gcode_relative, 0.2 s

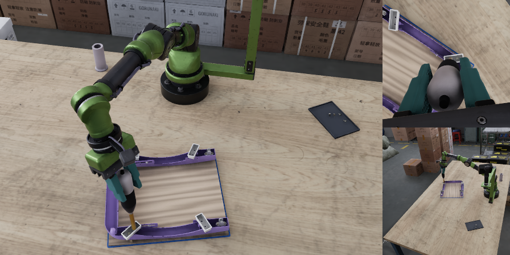R 602 -6 218, 14 27 -95, 87 -50 -1, 36. Camera 1114 230 961, -69 -13 -71, -18 98 0

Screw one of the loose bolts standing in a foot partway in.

G91 G1 X1.0 Y1.2 Z0.4 A0.0 B0.0 C0.0 S0.2
